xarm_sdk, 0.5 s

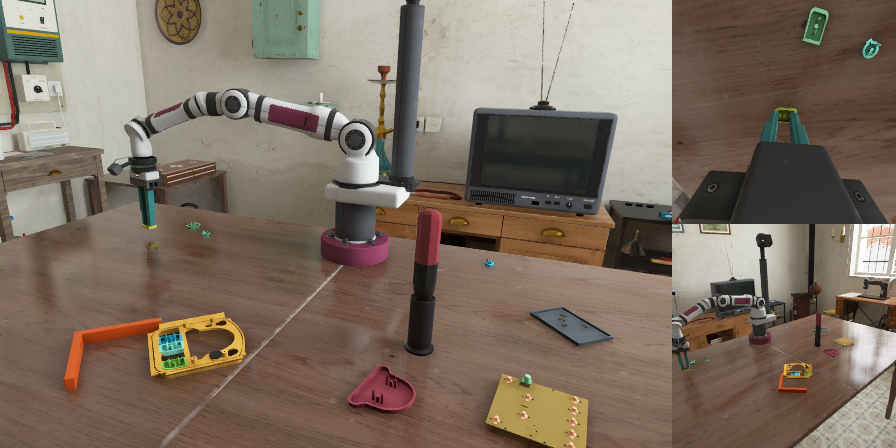R 107 -557 44, 1 0 -100, 27 96 0, 16. Camera 1018 343 416, -89 -34 -30, -37 93 2
arm.set_servo_cartesian([107.2, -557.4, 44.4, -179.9, 0.3, 164.4])
arm.set_gripper_position(171)

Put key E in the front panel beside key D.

arm.set_servo_cartesian([184.7, -480.5, 73.6, -180.3, -0.1, 175.7])
arm.set_gripper_position(131)
